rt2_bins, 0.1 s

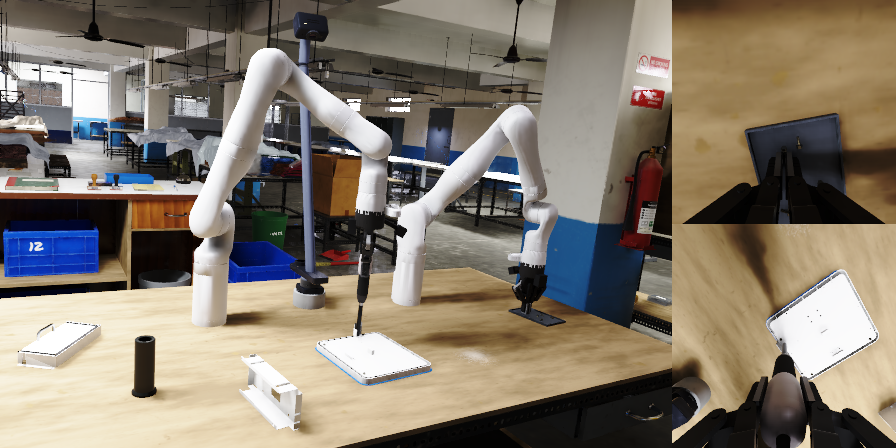R 311 -2 208, -1 0 -100, 87 -50 -1, 34. L 271 655 28, 0 0 -100, 9 100 0, 3. Camera 1456 -725 551, -86 47 -18, 47 88 8

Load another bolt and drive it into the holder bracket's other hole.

0 128 128 128 128 128 128 255 128 128 130 128 128 128 245
